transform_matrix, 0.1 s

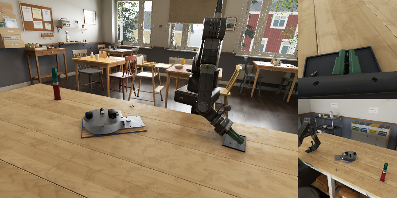R 455 358 782, 3 87 -48, 100 -4 0, 6. Base. Camera 1309 374 1227, -80 -50 -34, -55 84 5
matrix: 0.016 0.999 0.035 0.455 0.483 -0.038 0.875 0.358 0.875 0.002 -0.483 0.782; gripper: 0.006
base: 0.000 0.000 0.000

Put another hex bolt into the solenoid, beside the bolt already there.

matrix: 0.017 0.999 0.034 0.457 0.483 -0.038 0.875 0.352 0.875 0.002 -0.484 0.795; gripper: 0.003
